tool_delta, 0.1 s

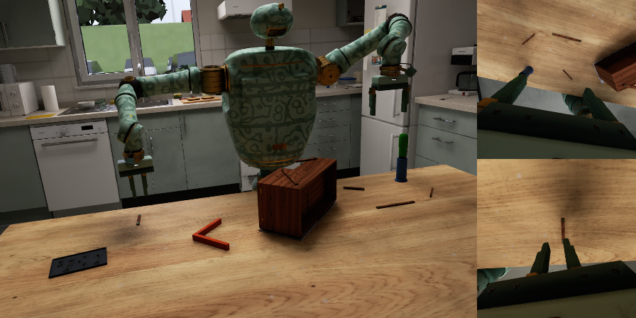R -367 434 1155, 0 100 1, -94 1 -35, 26. L 511 225 1262, 0 100 0, -98 0 -20, 110. Base. Camera 538, -2 28 96, 100 7 0

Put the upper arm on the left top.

R491513529499500516500 L500500500 B500500500
